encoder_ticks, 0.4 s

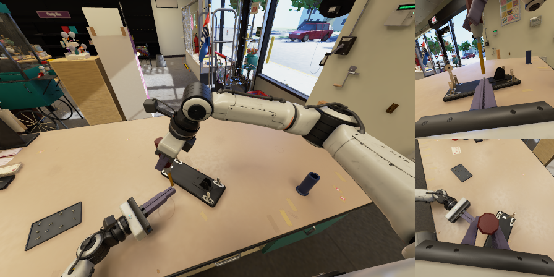R joints 84 24 -77 104 78 -73 19, 478 47 222, 24 44 -87, 87 -49 0, 30. L joints -2 26 -23 95 -61 36 -98, 467 46 64, 52 -85 -5, -85 -52 1, 2. Torso joints 350. Base. Head -14 40. Camera 153 -21 569, 75 -19 -64, -25 -97 0
3001,2326,1172,3236,2933,1218,2260,30,2022,2348,1792,3131,1349,2459,932,2,350,0,0,2048,1885,2499

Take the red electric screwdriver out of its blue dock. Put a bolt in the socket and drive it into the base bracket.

3002,2326,1173,3237,2934,1218,2261,0,2030,2372,1772,3150,1326,2432,969,0,350,0,0,2048,1885,2499
